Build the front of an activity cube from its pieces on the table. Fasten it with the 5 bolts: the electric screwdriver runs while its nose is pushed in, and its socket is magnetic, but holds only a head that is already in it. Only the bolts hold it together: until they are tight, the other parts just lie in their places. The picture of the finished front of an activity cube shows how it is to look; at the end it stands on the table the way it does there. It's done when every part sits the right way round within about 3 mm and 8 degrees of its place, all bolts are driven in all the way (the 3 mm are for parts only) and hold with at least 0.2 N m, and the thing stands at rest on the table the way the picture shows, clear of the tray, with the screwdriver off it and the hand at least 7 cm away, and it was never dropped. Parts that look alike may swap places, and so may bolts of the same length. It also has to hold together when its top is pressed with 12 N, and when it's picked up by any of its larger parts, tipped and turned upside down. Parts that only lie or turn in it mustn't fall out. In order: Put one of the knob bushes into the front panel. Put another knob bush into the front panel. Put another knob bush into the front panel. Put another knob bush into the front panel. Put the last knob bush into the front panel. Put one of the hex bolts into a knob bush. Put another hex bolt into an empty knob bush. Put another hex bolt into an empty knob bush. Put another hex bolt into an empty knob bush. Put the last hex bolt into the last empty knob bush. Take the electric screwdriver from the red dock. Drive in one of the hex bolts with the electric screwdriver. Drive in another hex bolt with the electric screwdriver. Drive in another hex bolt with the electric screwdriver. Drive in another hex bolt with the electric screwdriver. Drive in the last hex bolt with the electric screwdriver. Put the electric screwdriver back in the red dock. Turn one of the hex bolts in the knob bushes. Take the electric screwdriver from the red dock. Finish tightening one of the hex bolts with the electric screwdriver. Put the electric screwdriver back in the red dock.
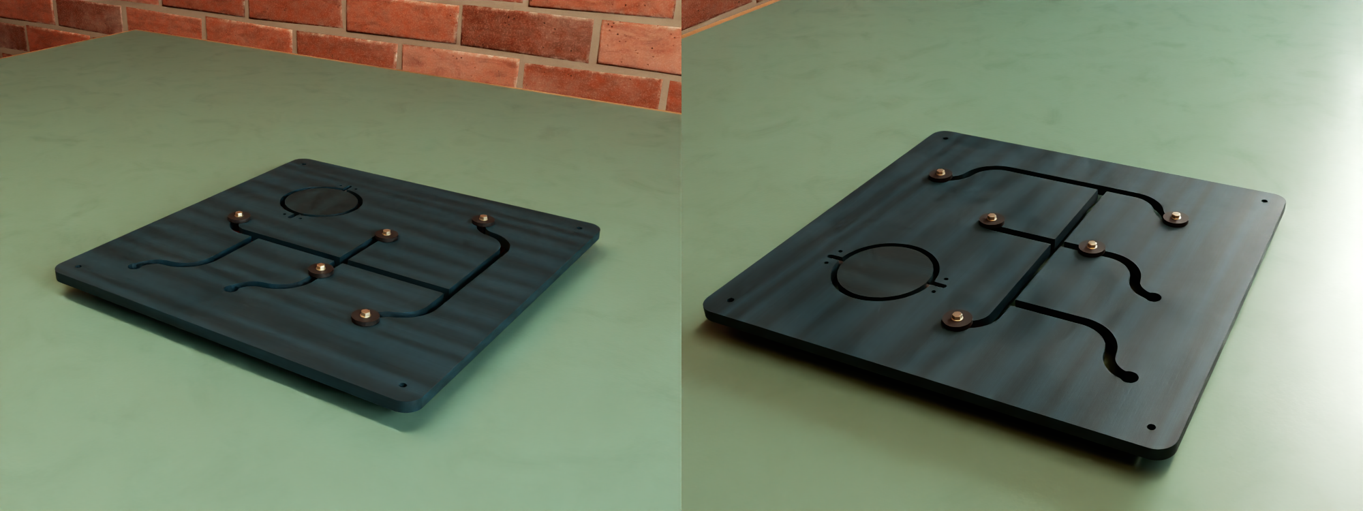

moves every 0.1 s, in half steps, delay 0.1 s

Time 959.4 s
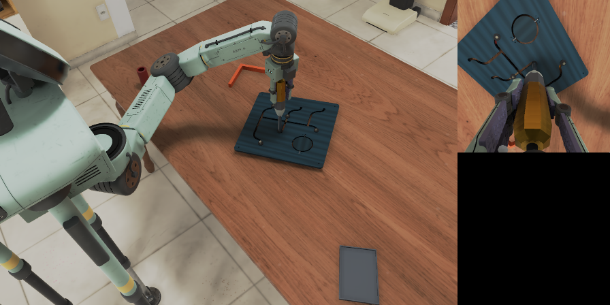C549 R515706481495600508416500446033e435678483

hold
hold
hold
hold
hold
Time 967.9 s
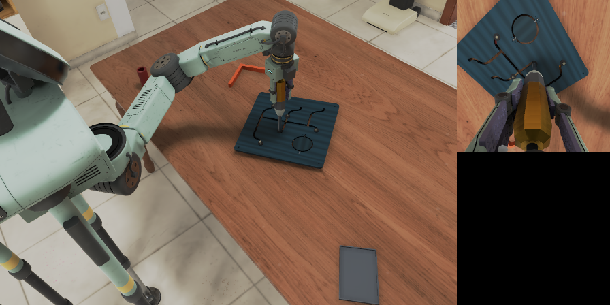C549 R515706481495600508416500446033e435678483

hold
hold
hold
hold
hold
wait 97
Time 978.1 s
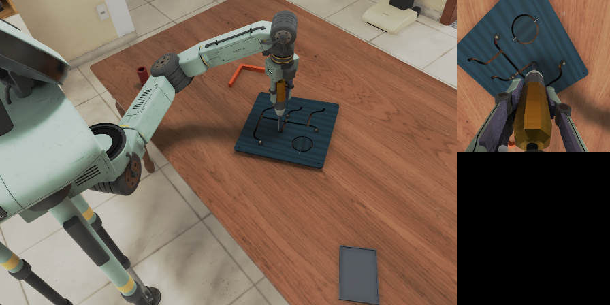C549 R515706481495600508416500446033e435678483

hold
R500508500
R500506500
R500504502
R500502502
hold
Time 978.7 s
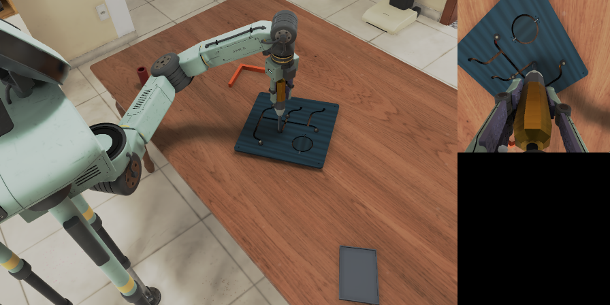C549 R515705481495600508416500446033e435678483

R500502500
R500502500500496502500
R498502500500490502500
R498502500500482500500
R498502500500476500500
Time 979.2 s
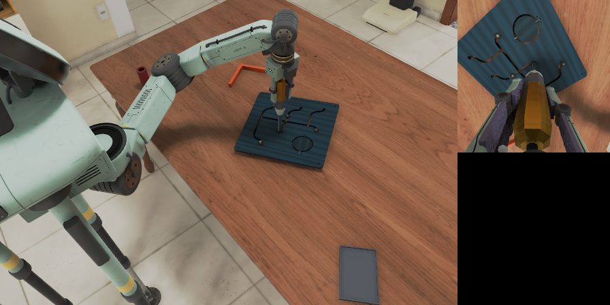C549 R515705481494600507419500441033e435678483

R498502500500472502500
R500502500500470502500
R498502500500472502500
R498500500500478502500
R498500500500484500500
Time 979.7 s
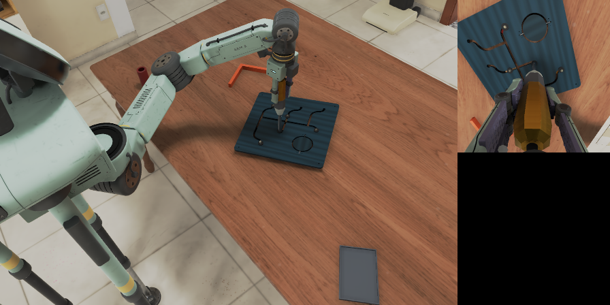C549 R515705481493600506436500423033e435677483

hold
R500502500500498502500
hold
hold
hold
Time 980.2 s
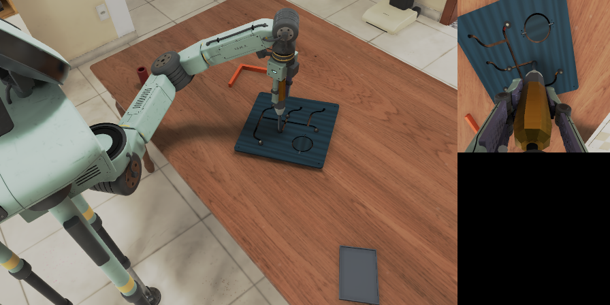C549 R515705481492600506439500421033e435677483

hold
Re496490501
hold
hold
hold
R500500500
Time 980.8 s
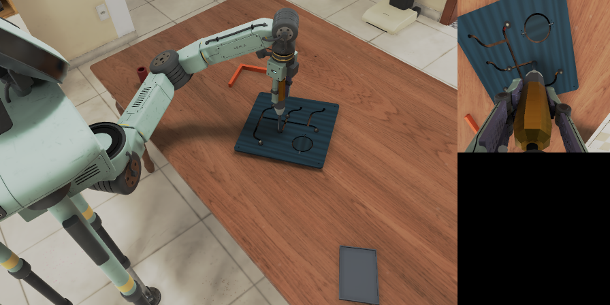C549 R515705481493600505439500421033e435675483

hold
hold
hold
hold
hold
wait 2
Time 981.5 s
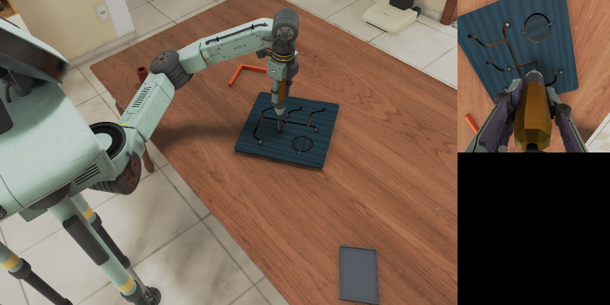C549 R515705481492600506439500421033e435675483

hold
hold
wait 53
R500502500500496502500
R500500500500486502500
R498500500500476500500
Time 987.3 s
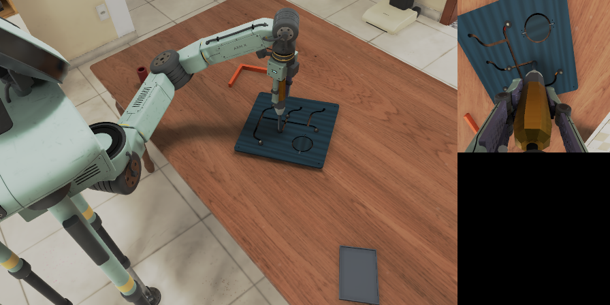C549 R515705481492600505441500420033e435675483

R498500500500468500500
R498500500500464500500
R500500500500464502500
R498500500500462502500
R498500498500462500500
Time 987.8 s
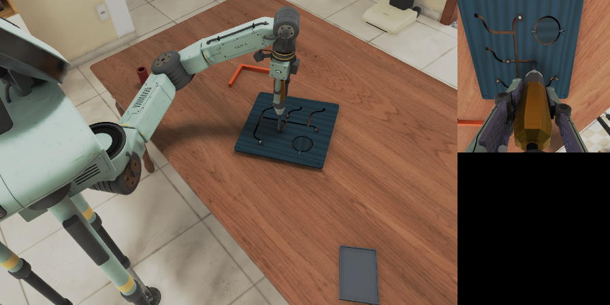C549 R515705481491600503467499405033e436676483

R498500498500462500500
R500500500500462502500
R500500500500464502500
R498500500500466500500
R498500500500474500500
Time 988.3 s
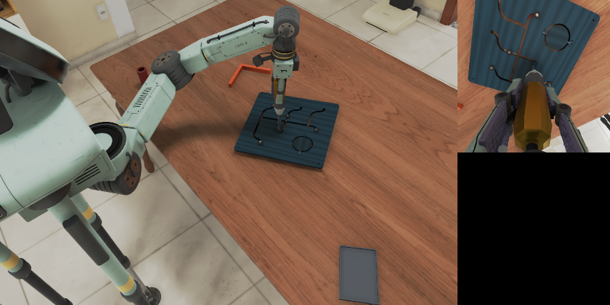C549 R514705480491600499504500400033e435676483

R500500500500484500500
hold
hold
hold
Re496488499
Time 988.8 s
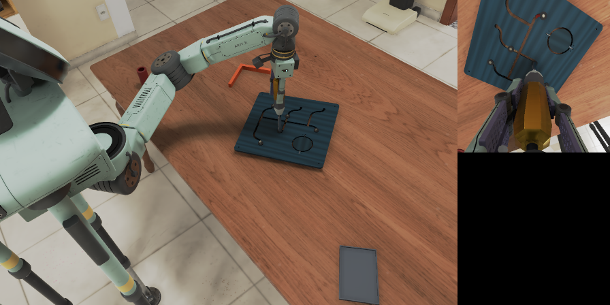C549 R514705480491600499511500401033e436676483

hold
hold
hold
hold
hold
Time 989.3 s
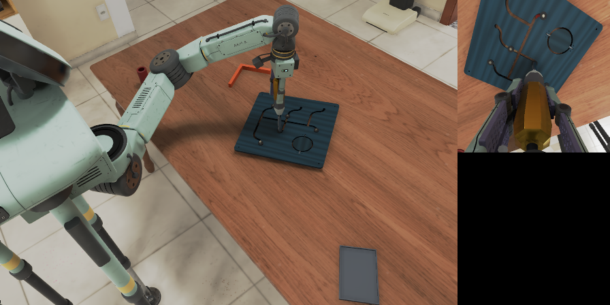C549 R514705480491600499511500401033e435675483

hold
hold
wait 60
R500498500
R498496498e492486502
R488496492505500493500e467474508
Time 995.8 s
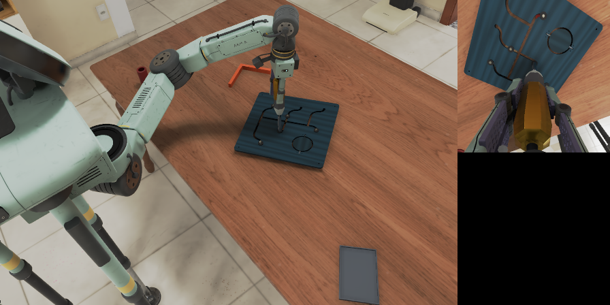C549 R514705480491600499511500401033e434674483

R476496485511500485500e438470514
R466498479515500478500e419472514
R464500477517500476500e410468512
R462504476517500476500e411470506
R464506475517500476500
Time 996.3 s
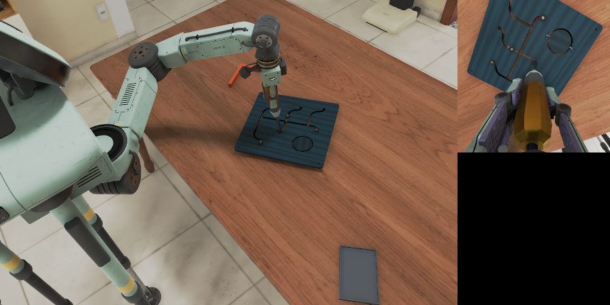C549 R507706476509599511512510401033e413666486

R466508475515500478500
R471508480512500483500e445506502
R478506485509500488500
R485504489506500490500
R488492491
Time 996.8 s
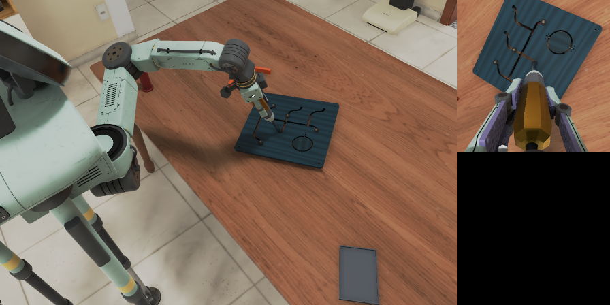C549 R499708470527593523515520403033e399668487

R490478494
R489466498498510502500
R486462503497518505500
R486472509496526509500e489494498
R491482512494532512500
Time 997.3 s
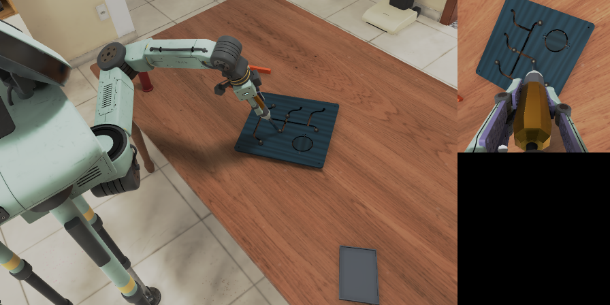C549 R497703470528594521508519402033e397667486

R494490512495532513500
R496492511497532513500
R498490509499534513500
R499490506499532513500
R503492503499532513500e522490499
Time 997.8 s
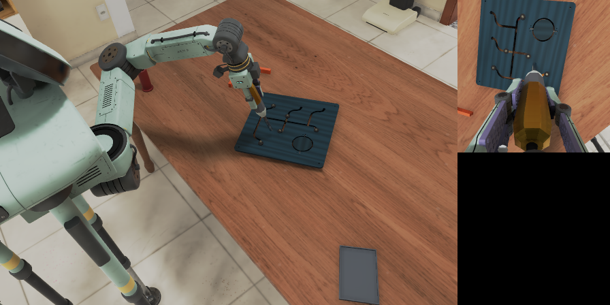C549 R495700473521597509476514404033e399668487

R505492503499532513500
R504492499501532514500e521474493
R503492497503534514500e518460490
R505492495503534514500
R505492493503532512500e526482496
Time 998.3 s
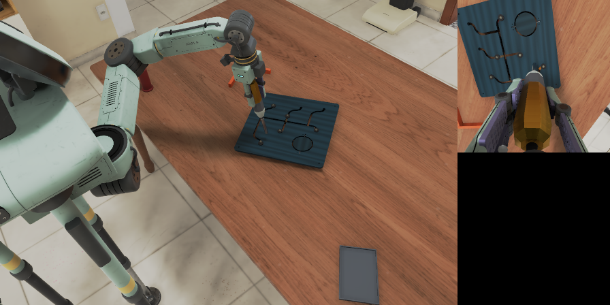C549 R496699473509599504447509416033e405663486

R504496491505532511500
R503496487505532513500
R503498485505532513500e524474490
R503502485507530511500e515460486
R501510487506524507500
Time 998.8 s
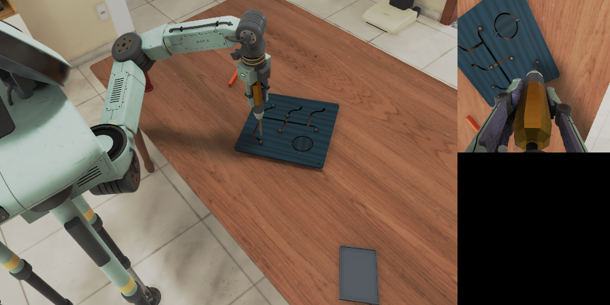C549 R497698470498600507422503438033e412656484

R502518489503516505500e510494498
R501514496501508504500
hold
hold
hold
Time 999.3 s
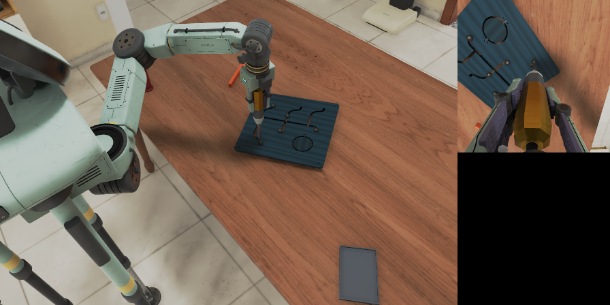C549 R497701468495599510415501447033e414655483

R500498500
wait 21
R500500498
R503504497
R505506497
R505504497
R502502498
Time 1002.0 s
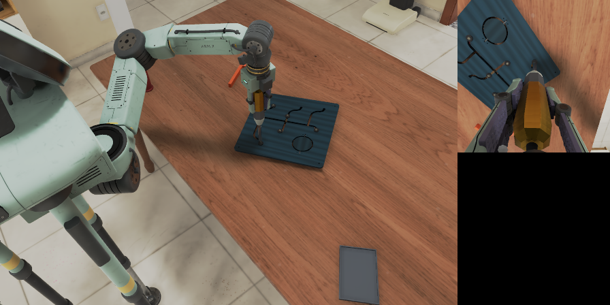C549 R498703468495599510416501447033e415656483

hold
R500500500
R500500500
R500502500
hold
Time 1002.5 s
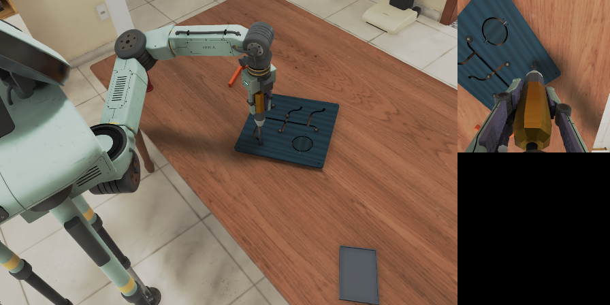C549 R498703468495599510416501447033e415657484

hold
hold
hold
hold
hold
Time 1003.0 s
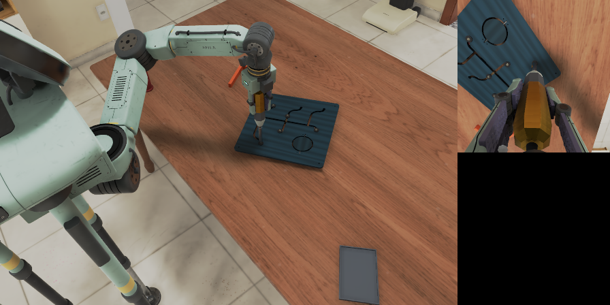C549 R498703468495599510415501447033e415657484

Re530604522
hold
hold
hold
hold
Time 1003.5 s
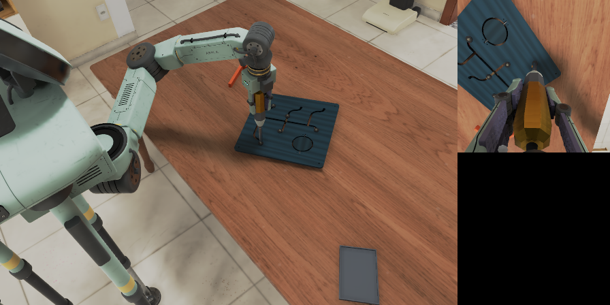C549 R498703468495599510415501447033e418669486

hold
hold
hold
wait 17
R500504500
R500506500
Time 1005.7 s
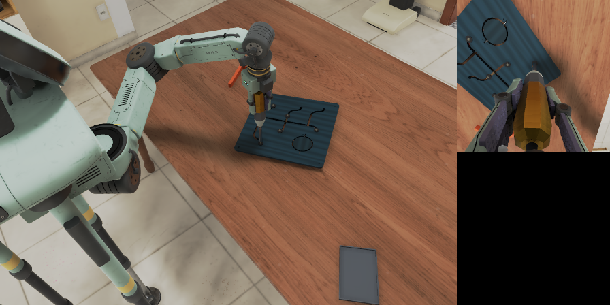C549 R498703468496599510415501447033e418670486

R500508500
hold
R500508500
hold
R500508502
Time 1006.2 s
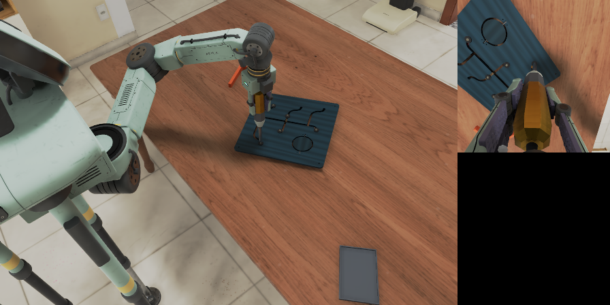C549 R498704467495599509415501447033e418670486

hold
R500508500
hold
hold
R501510504
